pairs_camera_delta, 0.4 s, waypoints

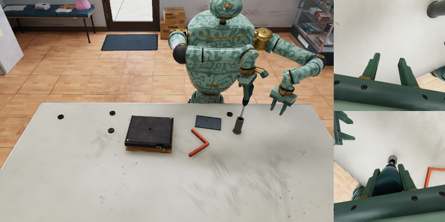R 397 -78 1159, 21 81 55, -58 56 -60, 37. L 574 -3 1240, -1 74 68, -69 -49 53, 40. Base. Camera 991, 0 -74 -68

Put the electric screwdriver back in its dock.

R: position x=-1 y=+38 z=+33 grip=-37 | L: position x=+0 y=+0 z=+0 | base forward=+0 left=+0 turn_left=+0.0
